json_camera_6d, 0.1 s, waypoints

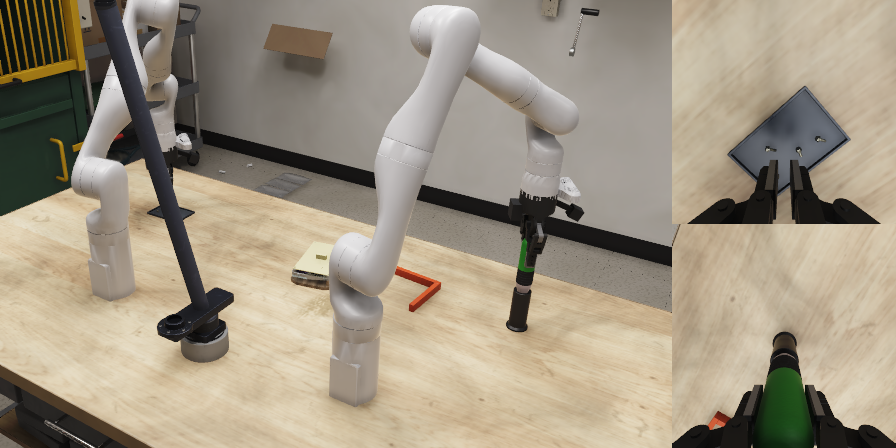R 412 61 1521, -3 89 45, -2 45 -89, 36. L -485 -91 2053, -2 90 44, 33 43 -84, 10. Camera 917, 2 -89 -45
{"right": {"position": [0.412, 0.061, 1.521], "rotation": [0.999, 0.034, -0.010, -0.025, 0.453, -0.891], "gripper": 0.036}, "left": {"position": [-0.485, -0.091, 2.053], "rotation": [0.945, -0.127, 0.301, 0.326, 0.425, -0.844], "gripper": 0.010}}

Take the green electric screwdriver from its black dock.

{"right": {"position": [0.412, 0.062, 1.522], "rotation": [1.000, 0.031, -0.004, -0.017, 0.450, -0.893], "gripper": 0.004}, "left": {"position": [-0.485, -0.092, 2.054], "rotation": [0.895, -0.182, 0.407, 0.446, 0.406, -0.798], "gripper": 0.010}}
